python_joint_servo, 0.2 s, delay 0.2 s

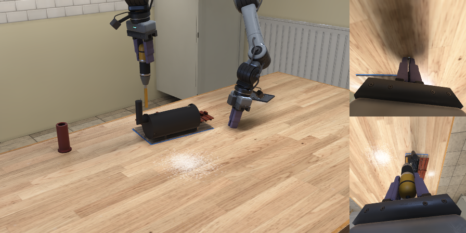R joints 91 63 -120 115 -59 -6 34, 374 -308 318, -3 12 -99, -97 -24 0, 36. L joints 28 2 -46 32 -42 -35 -29, 410 42 15, -6 -25 -97, 98 -22 0, 8. Torso joints 666. Base. Camera 1569 -876 647, -81 46 -38, 50 87 -1
right.servo_j([1.584, 1.093, -2.096, 2.003, -1.026, -0.106, 0.602])
right.gripper.move(0.036)
left.servo_j([0.483, 0.028, -0.807, 0.565, -0.732, -0.606, -0.513])
left.gripper.move(0.008)
torso.move(0.666)
base.move(0.000, 0.000, 0.000)

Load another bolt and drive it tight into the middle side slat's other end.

right.servo_j([1.587, 1.095, -2.095, 2.004, -1.029, -0.103, 0.602])
right.gripper.move(0.000)
left.servo_j([0.484, 0.024, -0.808, 0.557, -0.728, -0.603, -0.516])
left.gripper.move(0.000)
